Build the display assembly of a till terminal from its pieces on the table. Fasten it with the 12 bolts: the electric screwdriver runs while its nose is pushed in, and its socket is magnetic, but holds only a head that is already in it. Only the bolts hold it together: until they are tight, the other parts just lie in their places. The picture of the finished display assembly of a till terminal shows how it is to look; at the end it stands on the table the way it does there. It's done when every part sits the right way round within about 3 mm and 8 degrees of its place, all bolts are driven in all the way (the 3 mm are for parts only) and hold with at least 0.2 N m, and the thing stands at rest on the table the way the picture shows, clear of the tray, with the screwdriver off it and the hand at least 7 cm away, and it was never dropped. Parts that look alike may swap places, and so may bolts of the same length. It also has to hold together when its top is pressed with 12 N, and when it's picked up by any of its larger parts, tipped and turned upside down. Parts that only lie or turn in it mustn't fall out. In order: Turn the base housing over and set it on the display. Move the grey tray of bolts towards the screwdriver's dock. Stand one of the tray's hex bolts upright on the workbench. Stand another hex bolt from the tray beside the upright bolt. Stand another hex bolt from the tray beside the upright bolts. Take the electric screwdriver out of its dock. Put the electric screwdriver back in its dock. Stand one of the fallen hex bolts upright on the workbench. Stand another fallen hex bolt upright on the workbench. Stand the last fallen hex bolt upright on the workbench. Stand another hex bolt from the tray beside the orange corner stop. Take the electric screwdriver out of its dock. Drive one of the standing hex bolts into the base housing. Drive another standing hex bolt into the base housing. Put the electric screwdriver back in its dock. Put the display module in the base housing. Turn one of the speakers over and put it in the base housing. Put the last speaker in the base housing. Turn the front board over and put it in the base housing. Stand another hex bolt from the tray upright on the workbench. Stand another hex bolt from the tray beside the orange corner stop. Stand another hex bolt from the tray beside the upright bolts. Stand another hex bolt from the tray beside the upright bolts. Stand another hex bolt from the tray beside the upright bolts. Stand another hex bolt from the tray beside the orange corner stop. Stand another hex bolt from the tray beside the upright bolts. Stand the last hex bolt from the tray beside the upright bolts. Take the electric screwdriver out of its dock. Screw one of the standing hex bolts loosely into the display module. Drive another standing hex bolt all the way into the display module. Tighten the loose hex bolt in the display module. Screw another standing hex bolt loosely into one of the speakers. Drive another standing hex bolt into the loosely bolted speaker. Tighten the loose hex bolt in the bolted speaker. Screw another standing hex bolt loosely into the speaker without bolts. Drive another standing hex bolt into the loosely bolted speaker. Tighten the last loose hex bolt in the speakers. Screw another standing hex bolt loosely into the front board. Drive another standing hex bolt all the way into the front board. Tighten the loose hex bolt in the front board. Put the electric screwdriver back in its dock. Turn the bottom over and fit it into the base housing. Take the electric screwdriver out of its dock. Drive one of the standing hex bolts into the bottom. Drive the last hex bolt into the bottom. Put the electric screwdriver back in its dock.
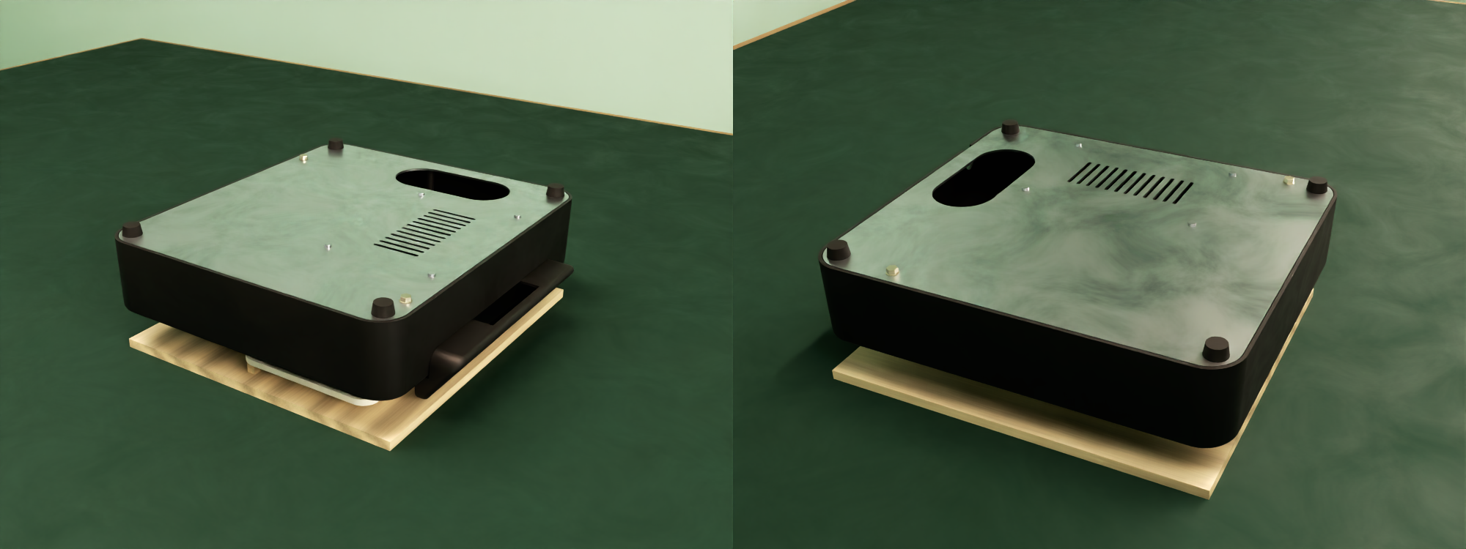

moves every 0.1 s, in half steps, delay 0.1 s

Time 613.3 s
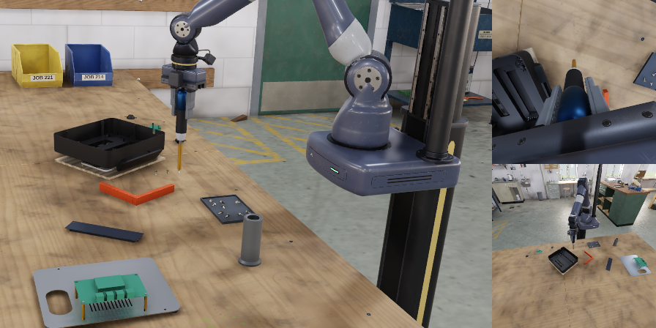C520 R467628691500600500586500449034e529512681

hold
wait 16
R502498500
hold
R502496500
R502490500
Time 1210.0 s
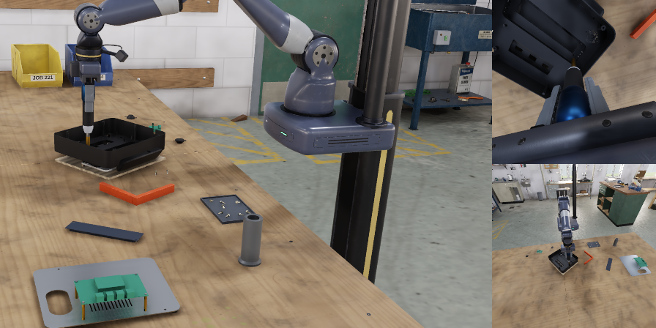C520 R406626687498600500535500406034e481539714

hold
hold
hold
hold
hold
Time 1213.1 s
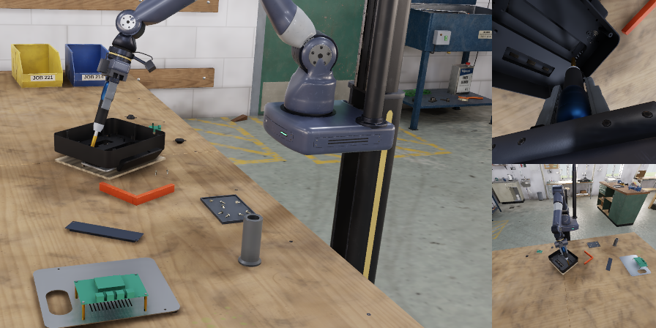C520 R414628698475591469537479410034e492521728

R508498506
R504488502
R502480502
R496470496504500496500
R488456484512500490500
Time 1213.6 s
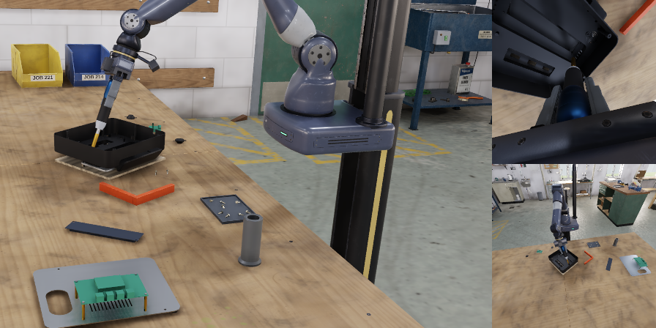C520 R415626699474591467538478410034e494519730

R483448474520500486500
R481448474522500485500
R481450472522500485500
R481454470522500485500
R481456470522500483500
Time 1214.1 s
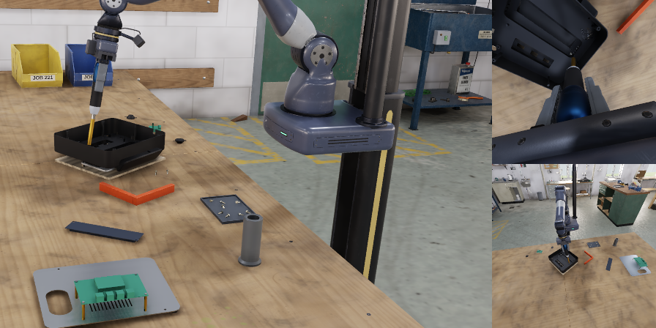C520 R410613692488598485535490407034e492522723

R479458473520500482500
R482466480516500488500
R492482492508500494500
hold
hold
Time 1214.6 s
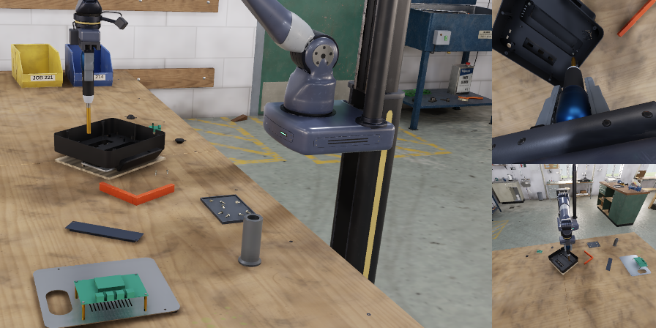C520 R406606687499600500535500406034e485533715

hold
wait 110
R502490502
R502484502
R502478502
R504474504
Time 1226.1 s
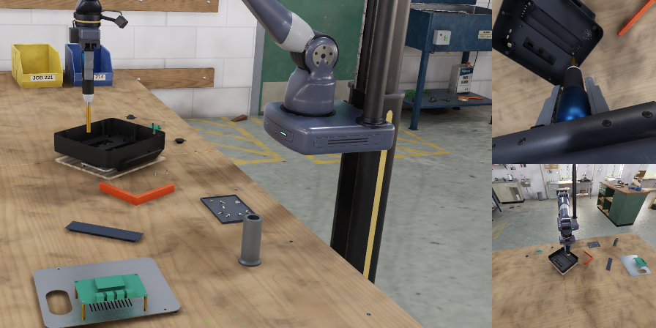C520 R405604687499600499535500406034e485533716

R504476504
R502482502
R502488500
hold
hold
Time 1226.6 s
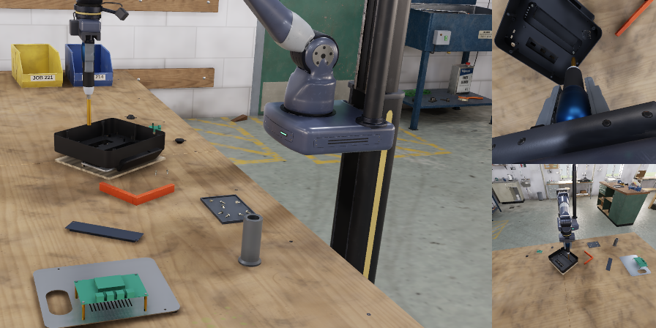C520 R406600687499600499535500406034e485532716

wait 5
B500502500
B500508500
B500517500
B500525500
B500531500
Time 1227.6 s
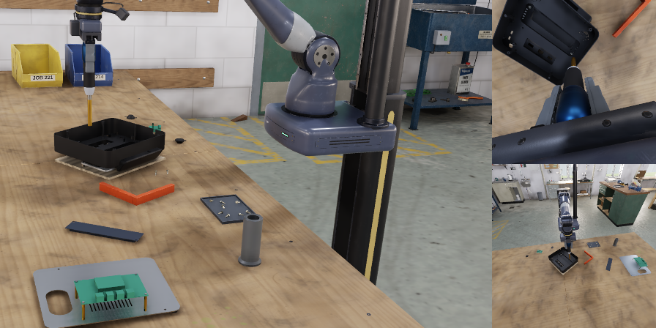C520 R407600684499600499535499406034e487532712

B500538501
B499544501
B499550500
B500555500
B500560501
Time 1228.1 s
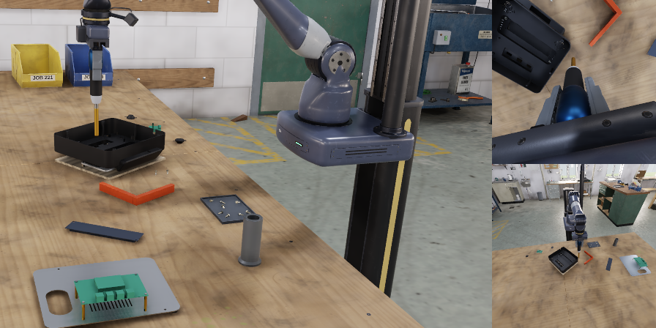C520 R416600663499600499535500406034e496532692

B499564501
B499567500
B500568500
B500570501
B499571501
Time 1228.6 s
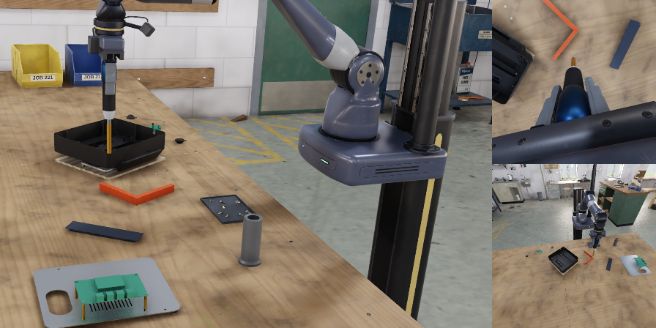C520 R429600634499600499535500406034e510532660

B499570501
R502496504 B500569500
B500567500
B500563501
B500559501
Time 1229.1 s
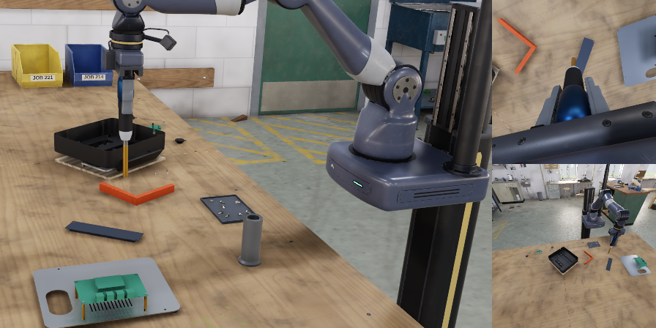C520 R446600595499600499535500406034e525532624

B499555501
B499550500
B500543500
B500537500
B500530501
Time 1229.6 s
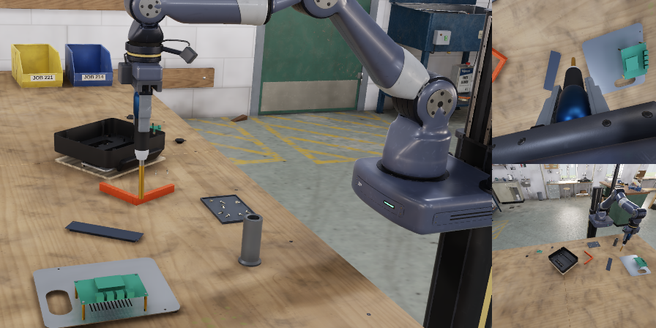C520 R458600568499600499535500406034e537532597

B500523500
B500516500
B500508500
hold
hold
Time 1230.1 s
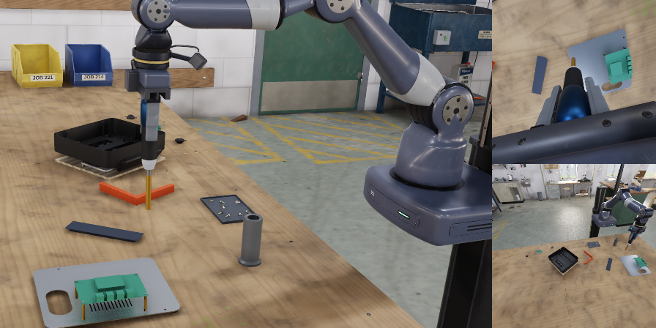C520 R463600557499600499536500407034e542532587

hold
hold
hold
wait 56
R506496502
R514492504500496500500
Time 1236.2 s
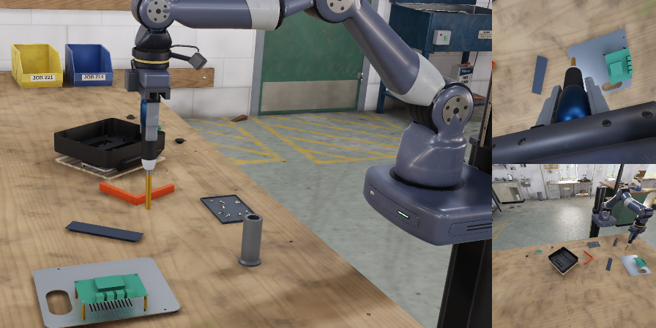C520 R463600558499600499536500407034e542532587

R530488507500492500500
R554486511500486500500
R574488514500480500500
R588488520500474500500
R597488524500470500500
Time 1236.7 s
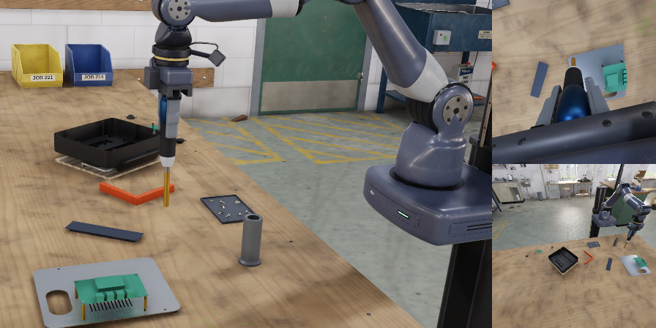C520 R473598559499600499545500411034e551521590

R601490526500470500500
R603492527500468498500
R601494526500468498500
R593496526500472498500
R580494520500476500500
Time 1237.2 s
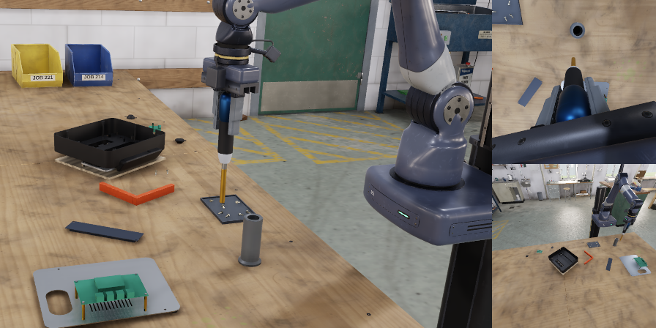C520 R501597566499600499569500428034e573505597

R562496513500480500500
R540498507500488500500
R522500505500494498500
hold
R502498502
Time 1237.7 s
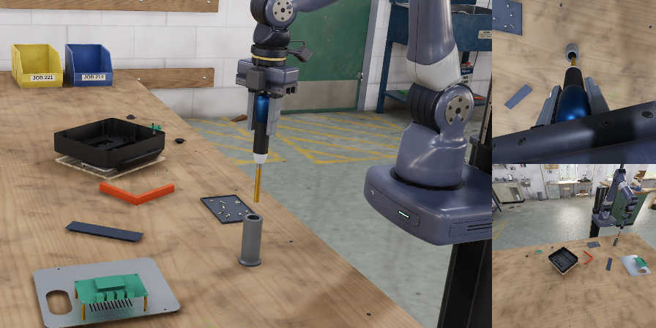C520 R515597569499600499579500439034e584500601

hold
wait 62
R500500502
R498506504
R498516506500500502500
R498530506
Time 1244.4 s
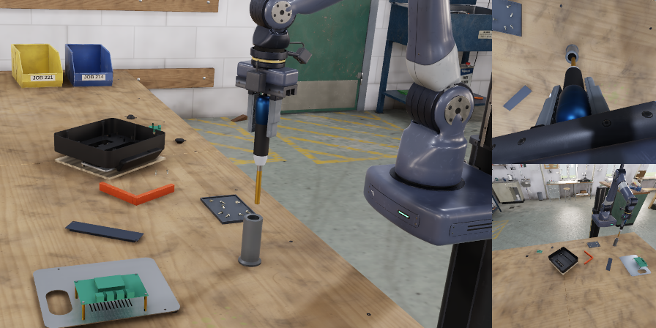C520 R515599569500600499580500440034e584500601

R500544504
R498554504498500500500
R498556502
R502556502
R504554498
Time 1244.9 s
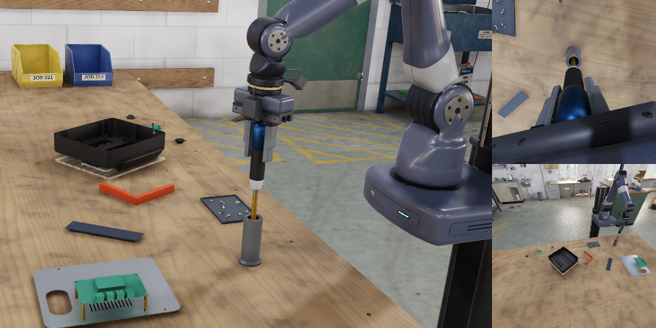C520 R514613570499600498580500440034e578502598

R504554496
R502548498
R502536500
R502526502
R500518504
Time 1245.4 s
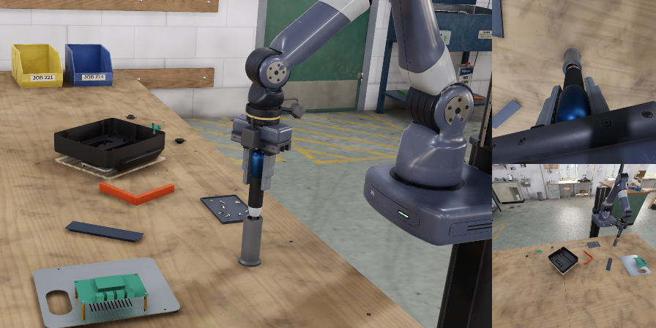C520 R515626569499600498580500440034e570507595

R500510504
R500506502
hold
hold
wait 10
R502500500500500500518
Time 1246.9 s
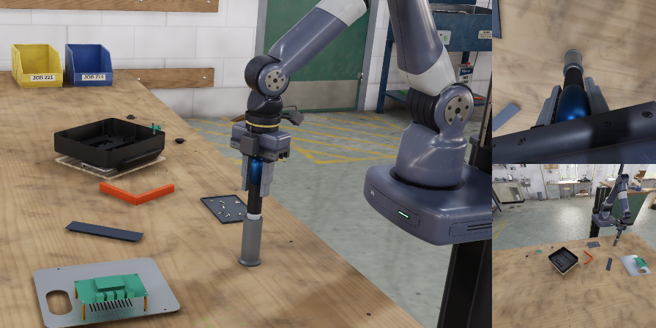C520 R515629570499600498580500440034e568508594

hold
hold
hold
hold
hold
hold
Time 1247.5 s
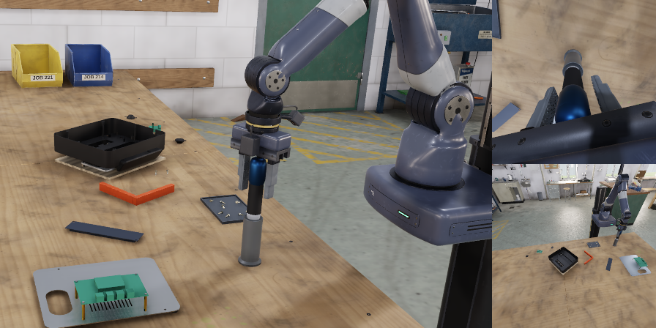C520 R515629570499600498580500440052e568508594

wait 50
R500498502
R502494502
R502488502
R502478502
R500468502
R500460502
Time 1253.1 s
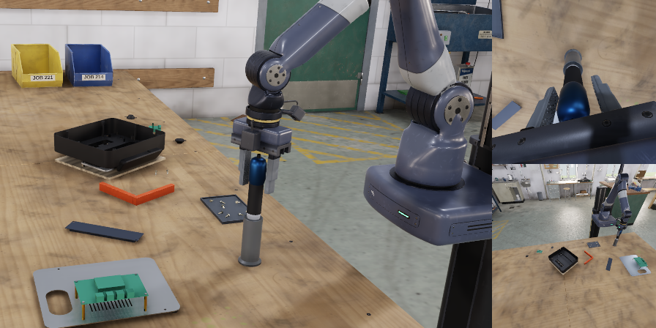C520 R515626570499600498580500440052e569507594

R502454500
R502452500
R502450502
R500450502
R500450500
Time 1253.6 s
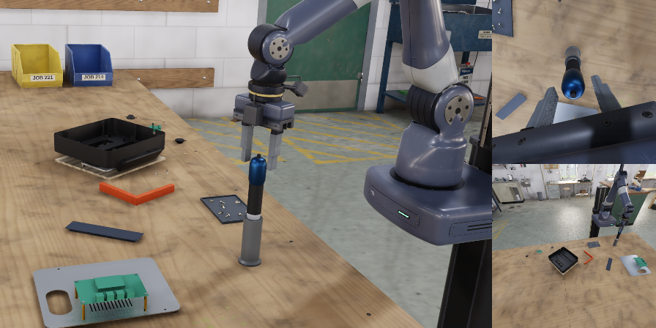C520 R515613570499600498580500440052e576503598

R500450498
R500448498
R500454502
R500464502
R500480502
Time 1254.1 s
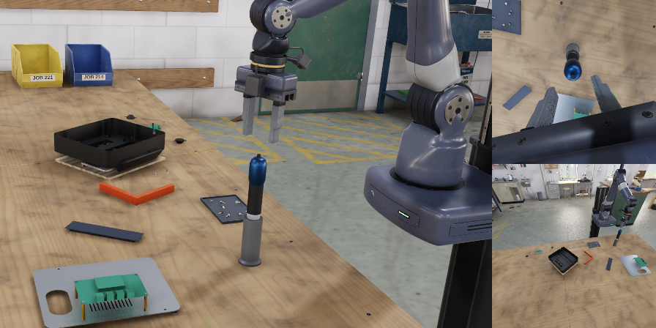C520 R515599570498600498580500440052e583500600

hold
hold
hold
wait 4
B500497500
B500488500
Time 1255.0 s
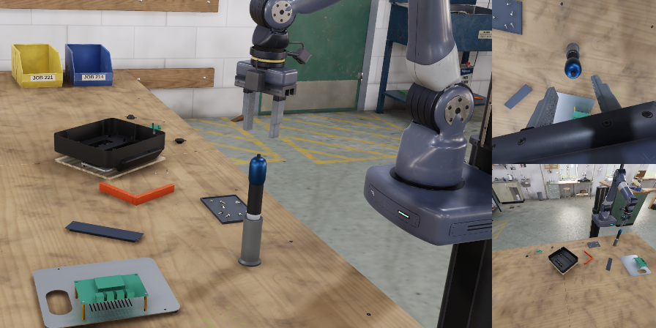C520 R515598570499600498580500440052e584500601

B500474500
B500461499
B500451499
B500444500
B500441500
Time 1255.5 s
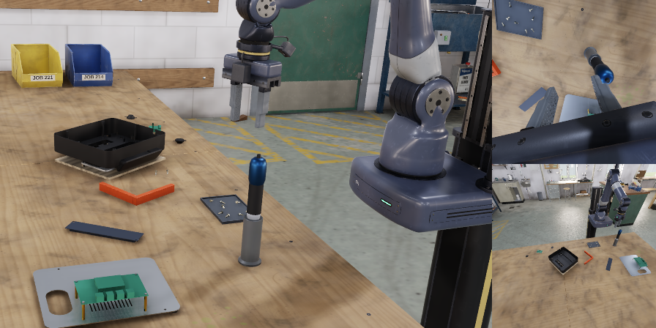C520 R507598587499600498580500439052e577500616

B499442499
B499447499
B500455499
B500467500
B500481500
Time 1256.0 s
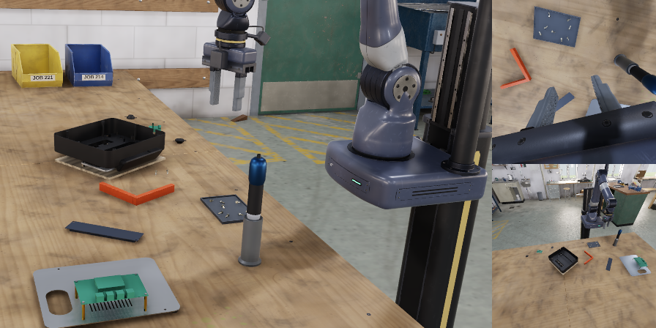C520 R495598614499600498579500439052e566500643

hold
hold
hold
hold
hold
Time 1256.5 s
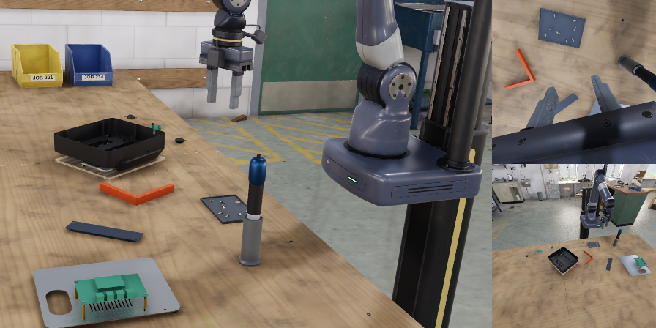C520 R494598616499600498579500439052e564500647

hold
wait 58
R498502500500502500500
R490506498500506500500
R476514491500514500500
R458528483500524500500
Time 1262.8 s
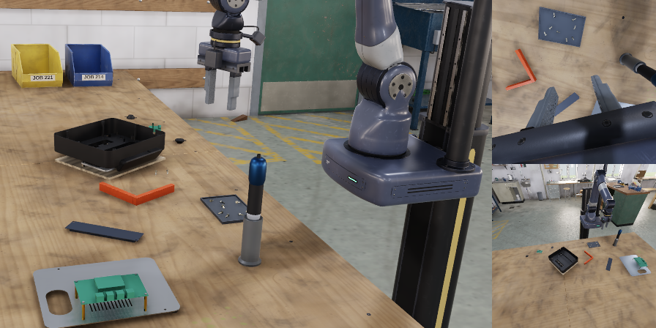C520 R493599616499600498577500437052e562500647

R443542475500532500500
R431552466500538500500
R425558464500542500500
R427560466500542500500
R429562470500542500504
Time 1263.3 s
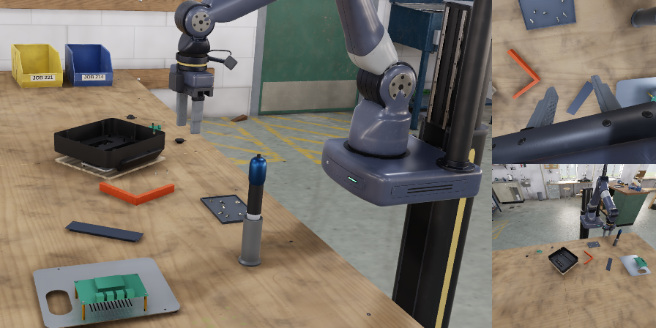C520 R475612608499600499552500414052e545510639

R429560470500542500500
R427558470500542500500
R425556468500544502497
R425558466500544502500
R425562466500542500500
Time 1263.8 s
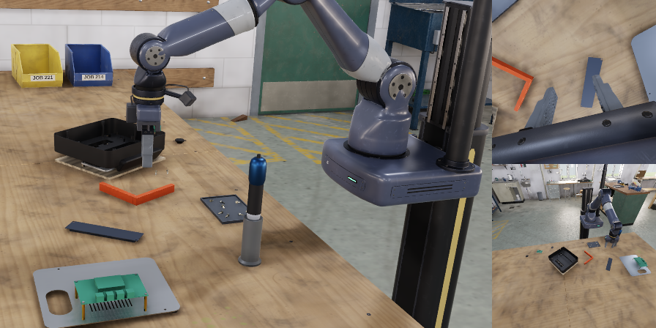C520 R456627600500600500517500401055e525530630

R429564468498540500500
R437564470498538502500
R450558479500530502500
R464554485500520500500
R478546493498512502500
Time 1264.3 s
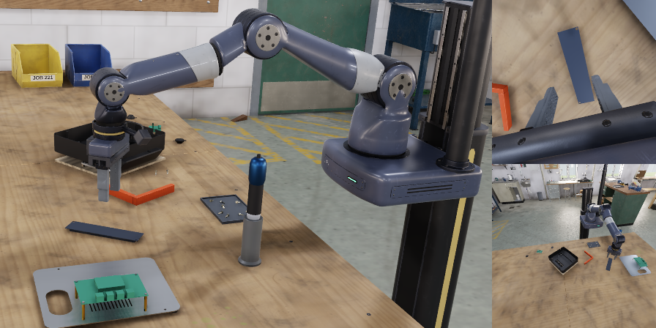C520 R437646591501600501480501402053e511559624

R492534498498506502500
R498518500
hold
hold
hold
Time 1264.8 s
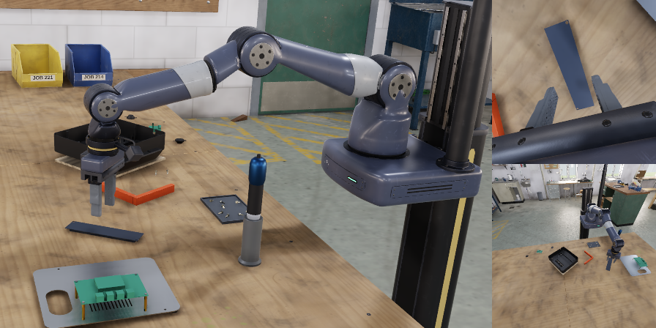C520 R435653590500600500475500403053e509568623

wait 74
R502500500
R502508500
R504518502500498500500
R504530502
R502540500500498500497
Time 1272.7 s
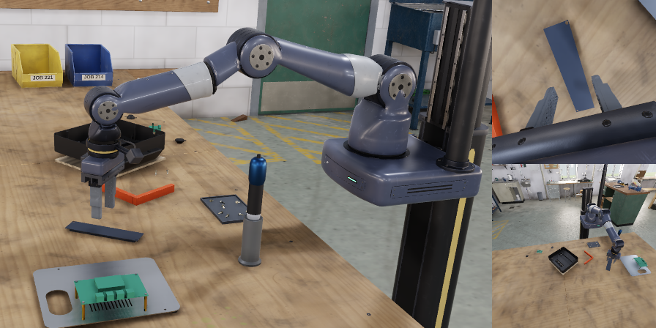C520 R436655590500600500476500403053e509569623

R500536498
R500524498500498500500
R502510500
hold
hold
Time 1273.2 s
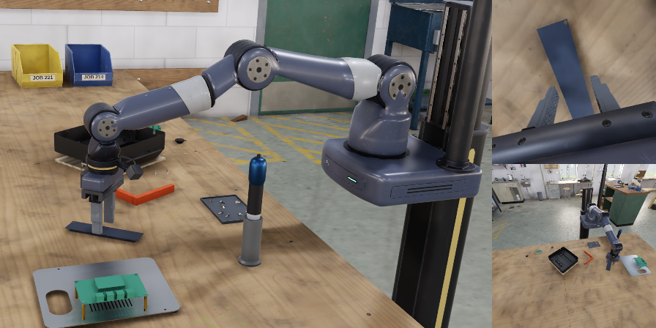C520 R436663589501600500478500402050e508575622

hold
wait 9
R502502502
R502508502
R502512502500500502500
R502510500
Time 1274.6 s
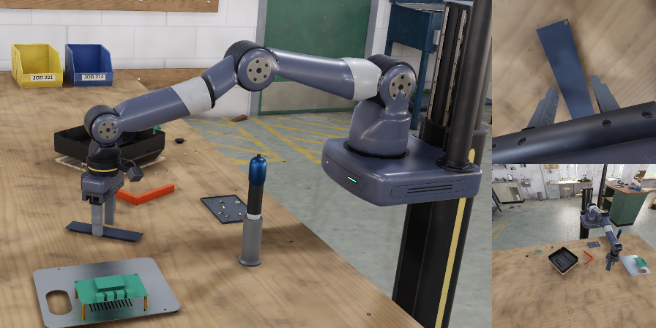C520 R436665590500600500478500403050e508576622

R502508500
R502508500
R502504502
R502502502
R502504502
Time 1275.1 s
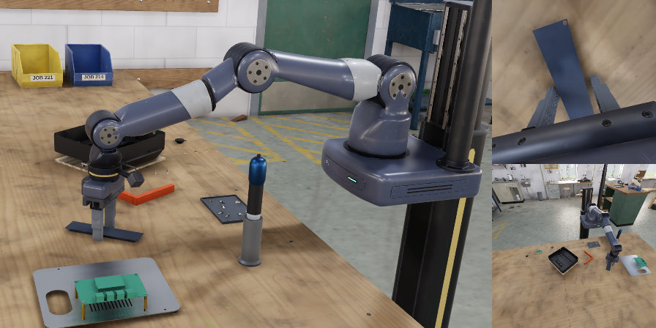C520 R436667589500600500478500403050e508577622

R502506500
R502498502
hold
hold
hold
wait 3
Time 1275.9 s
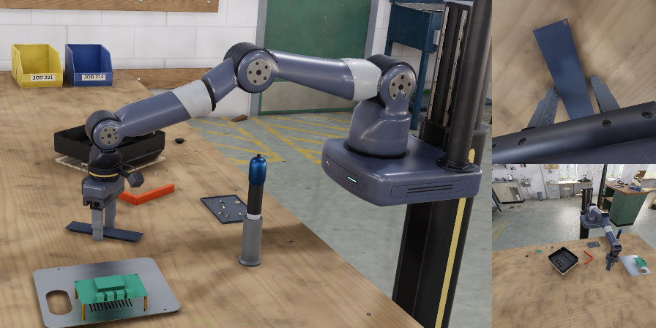C520 R436667589500600500478500403050e508577622

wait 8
R502494500
R502490500
R502488502
hold
hold
hold
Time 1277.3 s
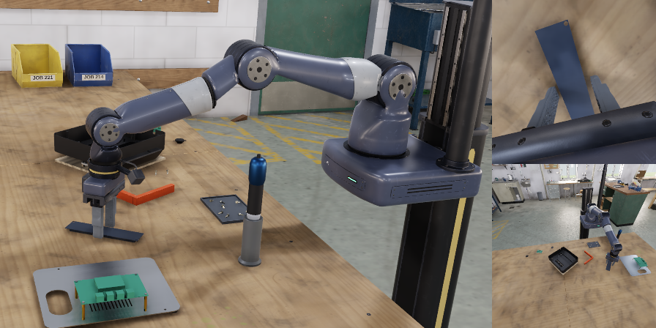C520 R436665589500600500478500403050e508575622

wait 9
R502498500500500500460
R502498500500500500460
R502498502500500500460
R500498502500500500490
R500498502500500500490
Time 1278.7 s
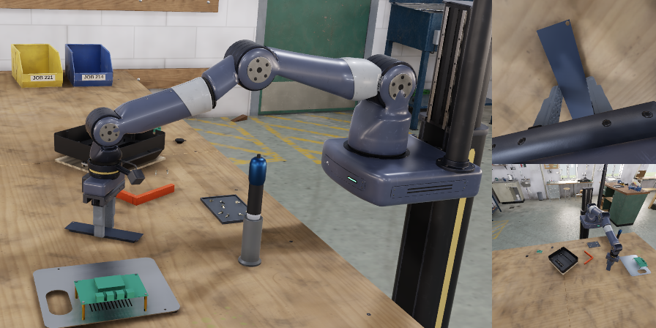C520 R436665589500600500478500403039e508575622

R502498502500500500490
hold
hold
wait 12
R500496500
R500488500
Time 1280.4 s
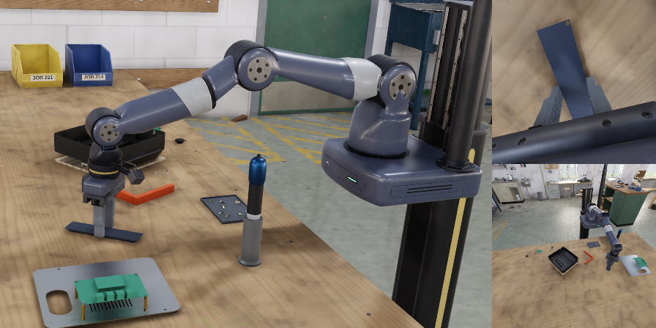C520 R436665589500600500478500403038e508576622

R502476502
R502458504
R502440504
R502420502
R502410502
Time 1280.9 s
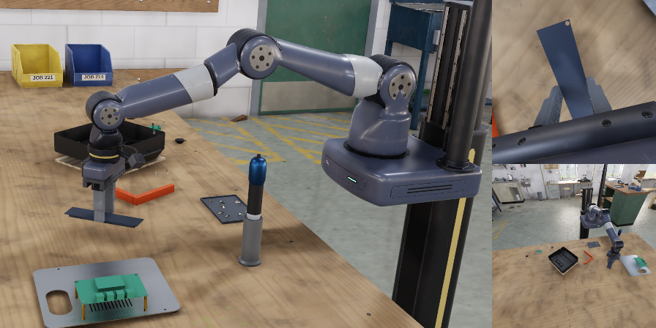C520 R436655590500600500478500403038e509569622

R502410502
R502420502
R500440500
R500464500
hold
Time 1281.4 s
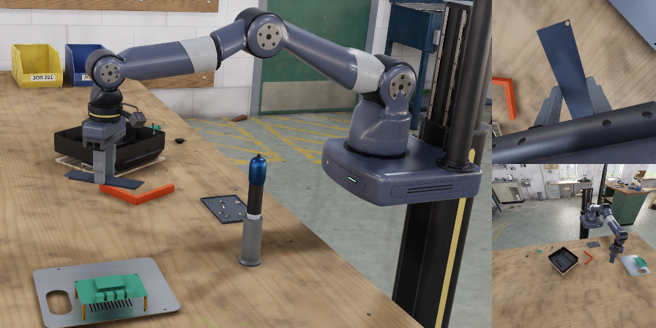C520 R436635590500600500478500403038e511558623

hold
hold
R502498502
hold
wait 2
B500497500
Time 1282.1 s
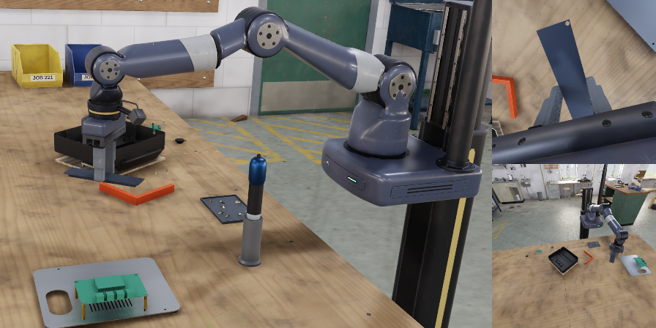C520 R436634590500600500478500403038e512558623

B500489500
B500479500
R500498506498500500500 B500469500
B500461500
B500453501
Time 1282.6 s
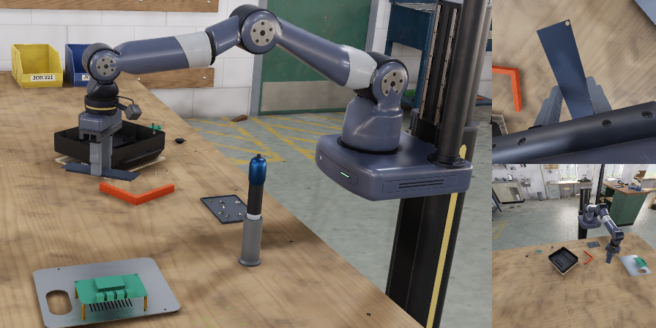C520 R432634599500600500478500403038e508557631

B499446501
B499441500
B500437500
B500435500
B500434500
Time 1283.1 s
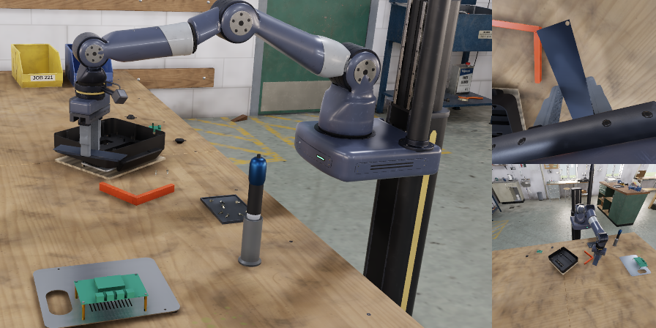C520 R421634625500600500478500402038e496557659

B500432501
B500434501
B500439500
B500443500
B500449500
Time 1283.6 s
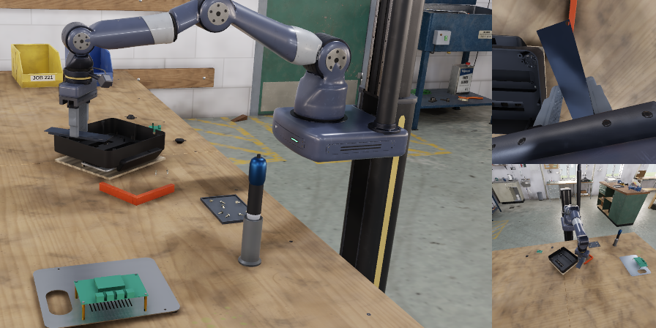C520 R405634661500600500478500402038e482557692

B499457500
B499465500
B500474500
B500483500
B500492500
